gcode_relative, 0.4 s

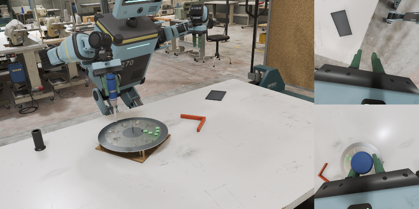R 594 -476 271, 42 -14 -89, -33 -94 -1, 34. L 345 331 286, 0 0 -100, -100 0 0, 30. Base. Camera 1489 -1026 645, -69 60 -39, 67 74 -6

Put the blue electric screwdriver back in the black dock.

T1 G91 G1 X-70.4 Y-60.8 Z-0.5 A0.1 B0.9 C-12.9 S0.0
